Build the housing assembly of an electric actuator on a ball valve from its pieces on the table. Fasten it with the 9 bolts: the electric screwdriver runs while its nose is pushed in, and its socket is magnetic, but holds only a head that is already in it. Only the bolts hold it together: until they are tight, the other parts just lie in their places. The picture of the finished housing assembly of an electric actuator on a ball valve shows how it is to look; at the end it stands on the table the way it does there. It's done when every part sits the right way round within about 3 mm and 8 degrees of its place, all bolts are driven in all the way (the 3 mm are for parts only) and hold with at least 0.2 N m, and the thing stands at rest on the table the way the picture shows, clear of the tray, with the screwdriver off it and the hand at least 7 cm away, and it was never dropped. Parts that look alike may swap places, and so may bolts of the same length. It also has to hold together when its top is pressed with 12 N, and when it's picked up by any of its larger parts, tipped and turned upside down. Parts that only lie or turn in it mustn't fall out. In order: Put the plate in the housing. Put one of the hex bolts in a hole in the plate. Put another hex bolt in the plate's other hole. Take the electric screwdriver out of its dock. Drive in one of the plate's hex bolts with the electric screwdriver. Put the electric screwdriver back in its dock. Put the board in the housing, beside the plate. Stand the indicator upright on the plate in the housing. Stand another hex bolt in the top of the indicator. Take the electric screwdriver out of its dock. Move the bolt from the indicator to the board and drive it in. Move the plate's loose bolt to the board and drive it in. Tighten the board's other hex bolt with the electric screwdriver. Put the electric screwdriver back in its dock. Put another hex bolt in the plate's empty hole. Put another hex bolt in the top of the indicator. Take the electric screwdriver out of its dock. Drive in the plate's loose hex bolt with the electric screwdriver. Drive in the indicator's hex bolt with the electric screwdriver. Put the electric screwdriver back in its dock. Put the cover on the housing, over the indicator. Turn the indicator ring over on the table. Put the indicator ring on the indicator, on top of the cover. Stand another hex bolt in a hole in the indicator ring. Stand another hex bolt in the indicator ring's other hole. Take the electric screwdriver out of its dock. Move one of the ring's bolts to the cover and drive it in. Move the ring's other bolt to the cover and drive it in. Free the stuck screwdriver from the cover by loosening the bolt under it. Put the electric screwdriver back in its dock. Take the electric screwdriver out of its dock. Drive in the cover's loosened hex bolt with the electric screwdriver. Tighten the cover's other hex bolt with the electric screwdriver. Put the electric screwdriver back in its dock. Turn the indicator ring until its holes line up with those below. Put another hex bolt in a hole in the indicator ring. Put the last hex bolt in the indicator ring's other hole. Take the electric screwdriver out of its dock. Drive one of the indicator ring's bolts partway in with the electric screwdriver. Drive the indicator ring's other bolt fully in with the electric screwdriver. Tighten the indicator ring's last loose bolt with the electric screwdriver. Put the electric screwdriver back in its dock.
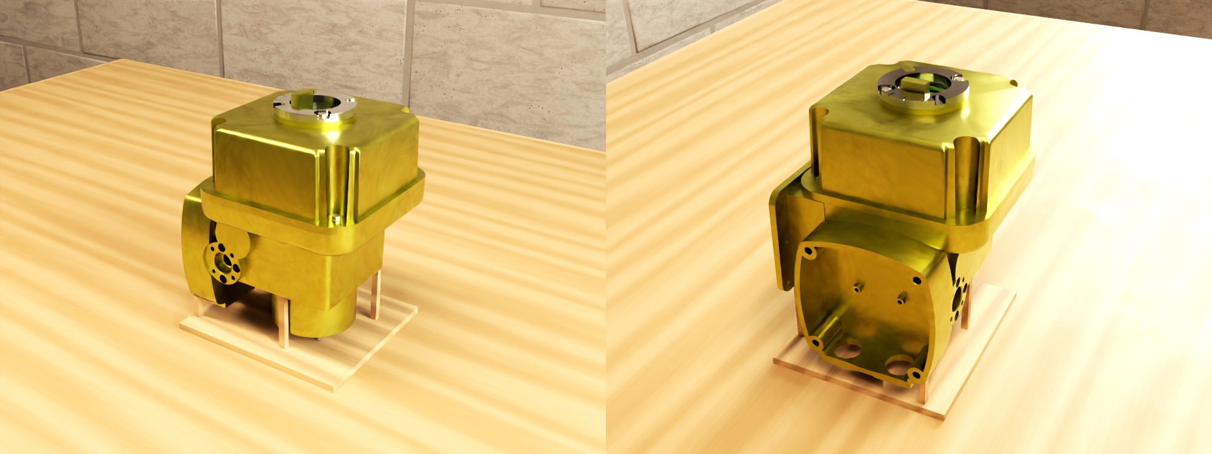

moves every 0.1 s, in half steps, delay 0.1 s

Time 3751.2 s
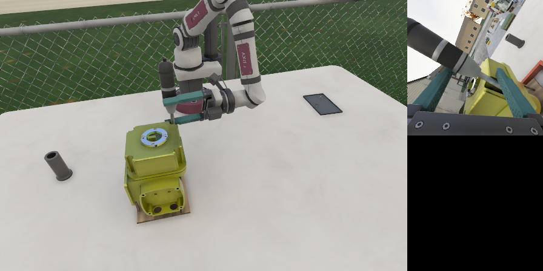C541 R472585371405499469488594533080

R501504490472490486500
R501504490
hold
hold
hold
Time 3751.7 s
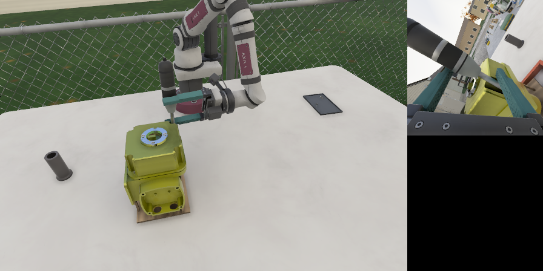C541 R472585371404498471489594531080

hold
hold
hold
hold
hold
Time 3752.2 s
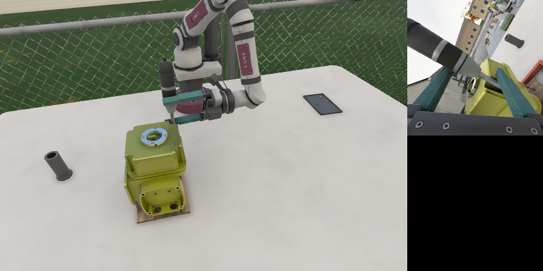C541 R472585371404498471489594531080

hold
hold
hold
hold
hold
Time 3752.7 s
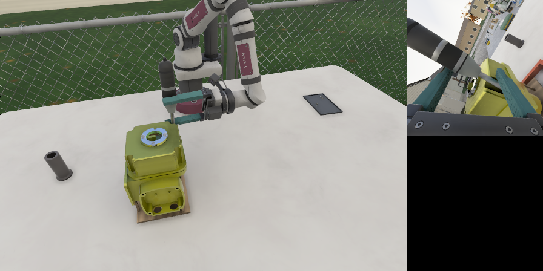C541 R472585371404498470489594531080

hold
hold
hold
hold
hold
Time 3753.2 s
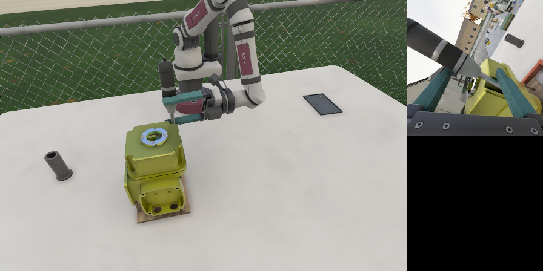C541 R472585371405499470489594531080

hold
hold
hold
hold
hold
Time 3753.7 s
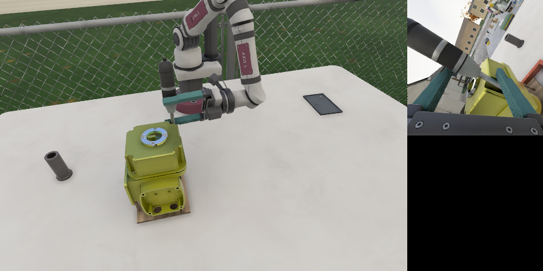C541 R472585371405499470489594531080

hold
hold
hold
hold
hold
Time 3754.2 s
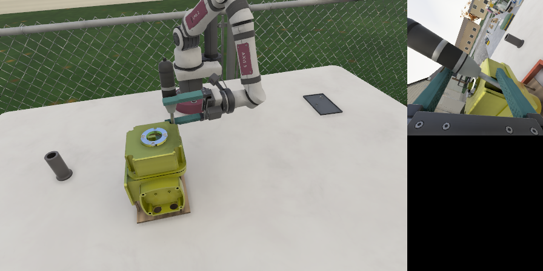C541 R472585371405499470489594531080

hold
hold
hold
hold
hold
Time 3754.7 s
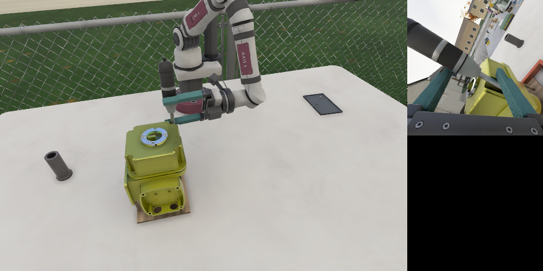C541 R472585371405499470489594531080

hold
hold
hold
hold
hold
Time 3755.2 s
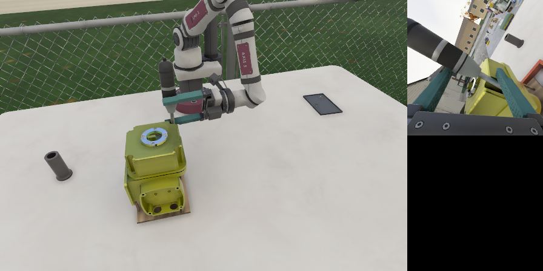C541 R472585371405499470489594531080

hold
hold
hold
hold
hold
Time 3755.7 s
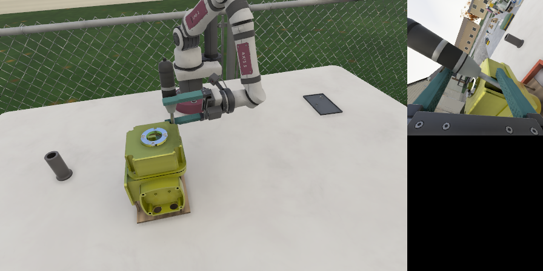C541 R472585371405499470489594531080

hold
hold
hold
hold
hold
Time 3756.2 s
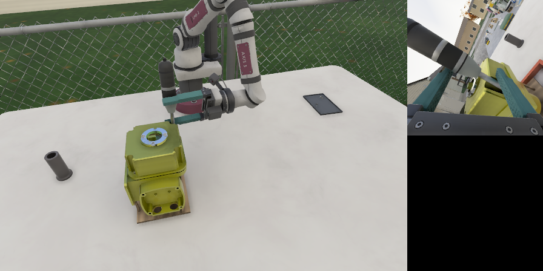C541 R472585371405499470489594531080

hold
hold
hold
hold
hold
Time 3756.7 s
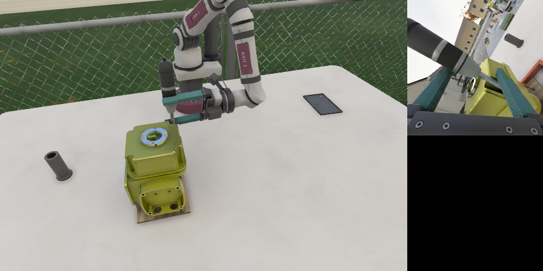C541 R472585371405499470489594531080

hold
hold
hold
hold
hold
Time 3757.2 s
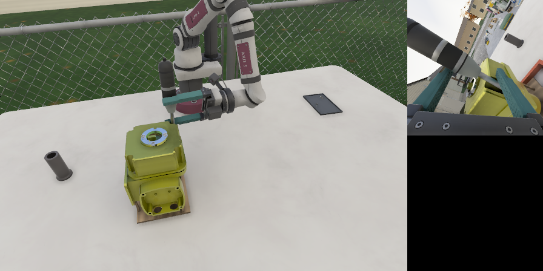C541 R472585371405499470489594531080

hold
hold
hold
hold
hold
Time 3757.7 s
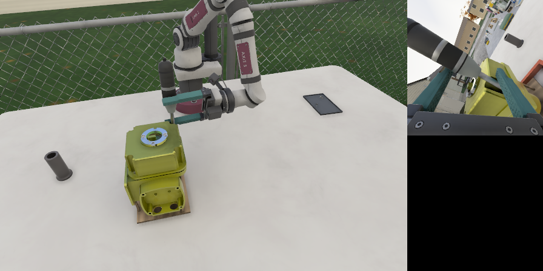C541 R472585371405499470490594531080

hold
hold
hold
hold
hold
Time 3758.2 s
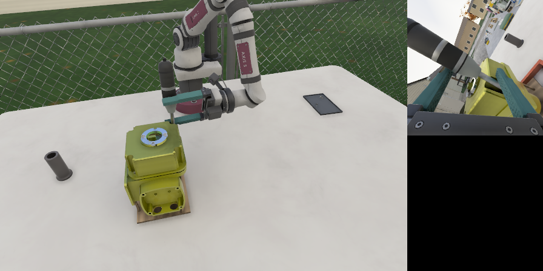C541 R472585371405499470490594532080

hold
R503504489476488490500
R502502487479488491500
R502502487482488492500
R503502489482490492500
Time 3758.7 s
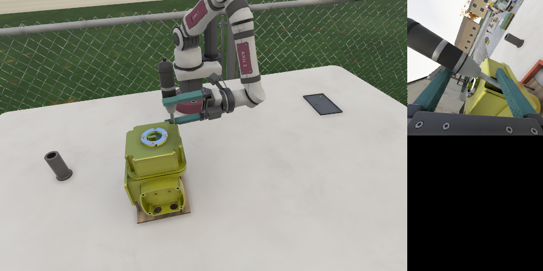C541 R472585371405500469489594533080

R504502491483490493500
R504502491485490492500
R502502492483492493500
hold
hold
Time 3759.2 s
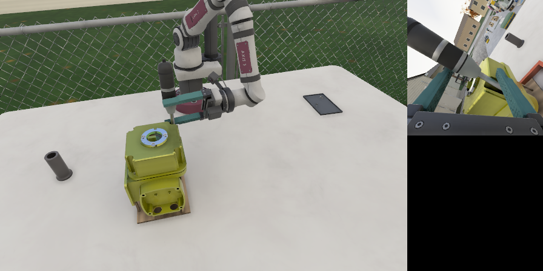C541 R472585370405500468488593536080

hold
hold
hold
hold
hold
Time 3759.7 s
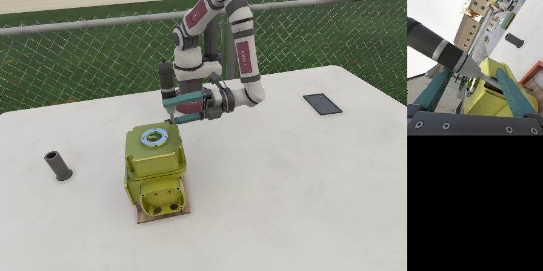C541 R472585370405500468488593536080

hold
hold
hold
hold
R502502492483492493500
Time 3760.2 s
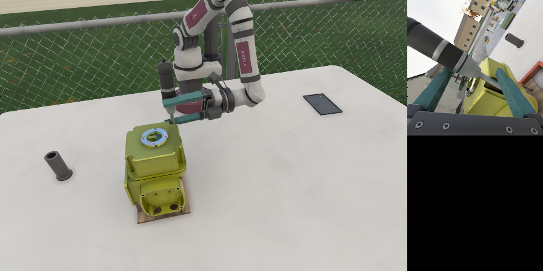C541 R472585370405500468488593536080

R502502492485492494500
R502502492489492497500
R502500492491494496500
R502500492492494498500
R502500492493494499500
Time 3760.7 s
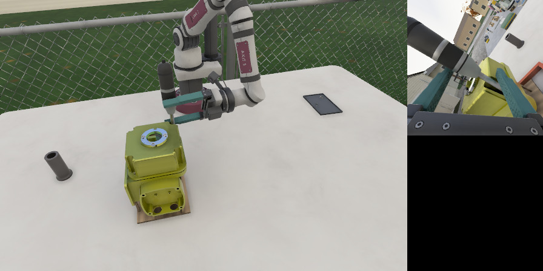C541 R472585370405501468487591539080

R502500492495494498500
R502498492495494498500
R503498494495494498500
hold
hold
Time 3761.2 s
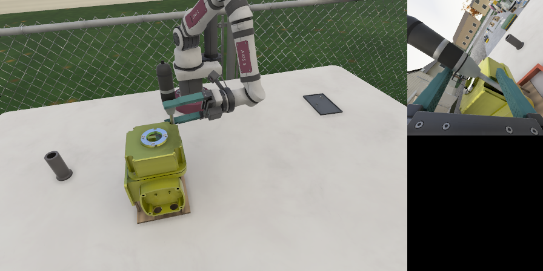C541 R472585370406501466486590542080

hold
hold
hold
hold
hold
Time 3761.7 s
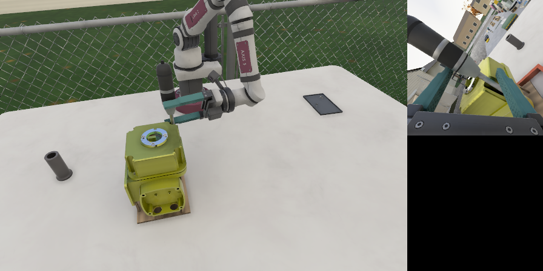C541 R472585369406501466485589542080

hold
hold
hold
hold
R502500495492498498500
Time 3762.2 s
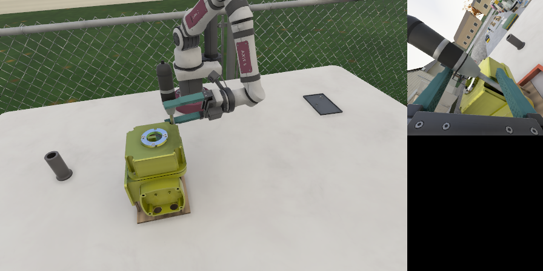C541 R472585369406500466485589542080

R502500495496498497500
R502500495499496498500
R502500495500496500500
R502500495503498501500
R502500495503498501500
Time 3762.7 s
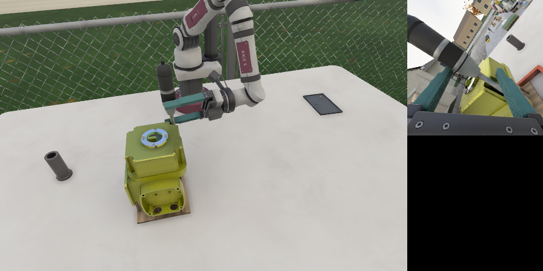C541 R473585369406500466484588545080

R502500495504498503500
R502500495504496503500
R500500496504498503500
hold
R499500498500498500500
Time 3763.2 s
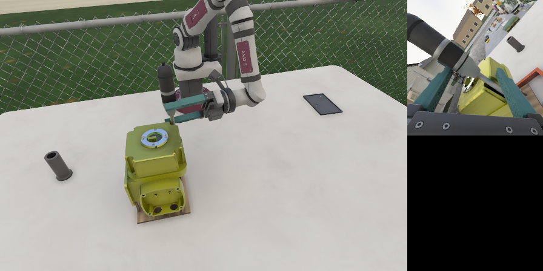C541 R473585368406500466483585550080

R499500498
hold
hold
hold
hold
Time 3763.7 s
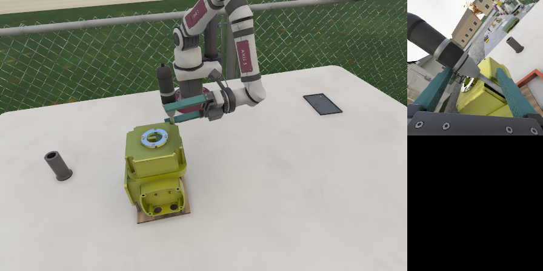C541 R473585368406501466482584552080

hold
hold
hold
hold
hold
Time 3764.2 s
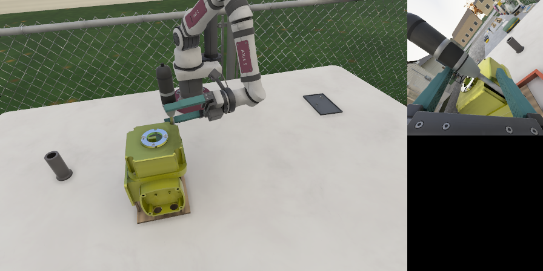C541 R473585368406501466482584552080

hold
hold
R502500499496498500500
R502500499498498501500
R502500499501500502500
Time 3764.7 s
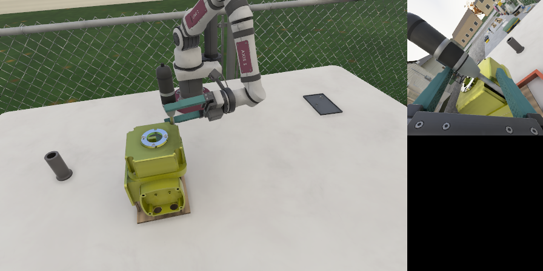C541 R473585368406501465481583553080

R502500499501500502500
R502500499501498502500
R502500499503498501500
R501500502503500501500
R501500502504500503500
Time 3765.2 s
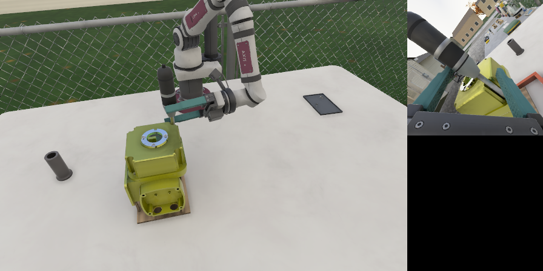C541 R473585368406501465480580557080

R500500500504500503500
R498500501504500503500
hold
hold
hold
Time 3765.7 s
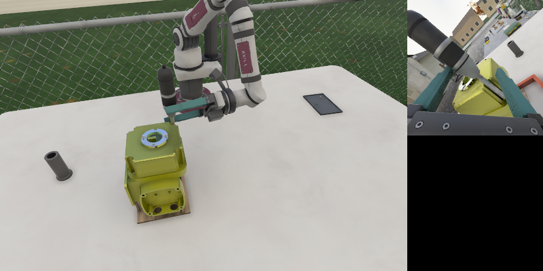C541 R473585368406500465478578559080

hold
hold
hold
hold
hold
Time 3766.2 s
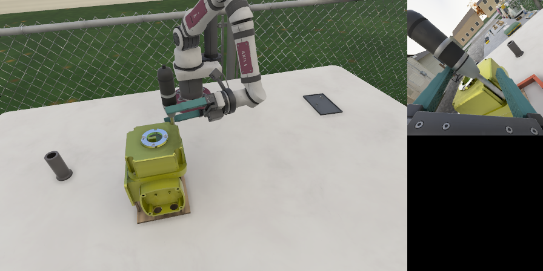C541 R473585368406500465478578559080

hold
hold
hold
hold
R500500500503500501500
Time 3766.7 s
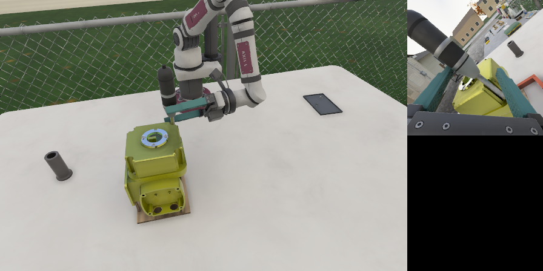C541 R473585368406500465478578559080

R500502500505500502500
R500502500505500502500
R500502500505500502500
R500500500505500502500
R502500499505500502500
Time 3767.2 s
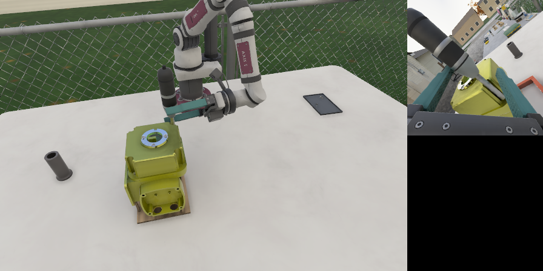C541 R473585368406501465477575563080

R502500499505500502500
R499502498505500502500
R499502498504500503500
R500502500505500504500
R502500499506500503500
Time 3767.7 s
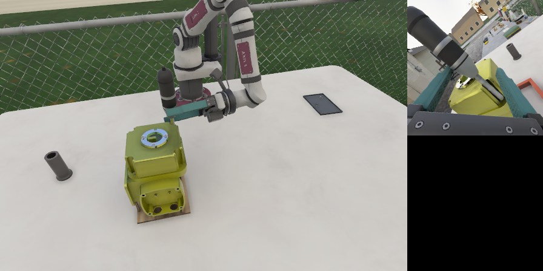C541 R473586367406500465476571566080

R502500499505500502500
hold
hold
hold
hold
